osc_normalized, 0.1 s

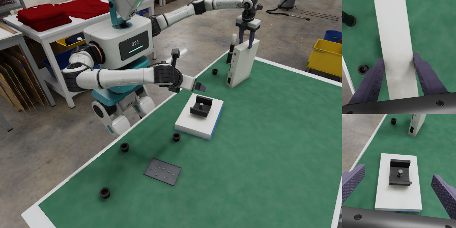R 524 -66 324, -13 78 -61, 99 17 0, 128. L 525 557 273, 5 26 -97, 98 -18 0, 54. Base. Camera 916 -694 840, -45 58 -68, 79 61 0

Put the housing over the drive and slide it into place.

[0.000, 0.000, 0.000, 0.000, 0.000, 0.000, -1.00, 0.000, 0.000, 0.009, 0.000, 0.000, 0.000, 0.31, 0.000, 0.000, 0.000]
